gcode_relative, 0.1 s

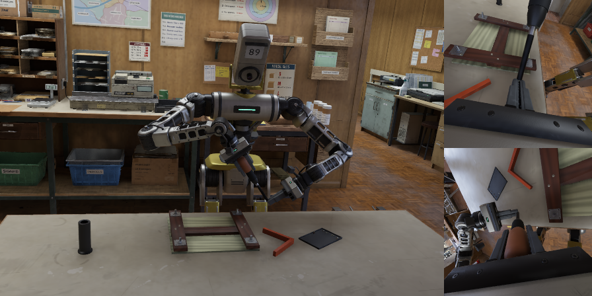R 364 -29 987, 1 58 -82, 1 -82 -58, 34. L 368 74 858, -3 -81 -59, -100 3 0, 2. Base. Camera 1874 -374 1515, -95 15 -28, 14 99 6

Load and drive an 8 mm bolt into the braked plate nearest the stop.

T1 G91 G1 X-0.4 Y-1.7 Z3.0 A0.0 B0.0 C0.0 S24.7
T2 G91 G1 X0.0 Y0.0 Z0.0 A0.0 B0.0 C0.0 S0.0
